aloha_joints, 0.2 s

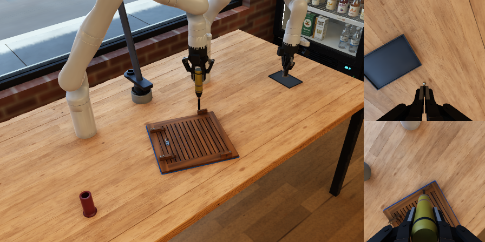R joints 49 32 -21 83 12 66 -125, 294 115 974, 0 1 -100, 80 60 1, 33. L joints -47 33 -6 107 -9 44 -7, 391 577 856, 7 -15 -99, 83 -54 14, 2. Camera 1337 -752 1770, -64 47 -61, 62 79 -4
[-0.828, 0.572, -0.097, 1.873, -0.154, 0.761, -0.127, 0.02, 0.860, 0.559, -0.361, 1.450, 0.203, 1.156, -2.175, 0.39]

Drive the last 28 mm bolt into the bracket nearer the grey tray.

[-0.893, 0.577, -0.176, 1.878, -0.170, 0.790, 0.030, 0.00, 0.859, 0.559, -0.361, 1.455, 0.203, 1.152, -2.175, 0.27]
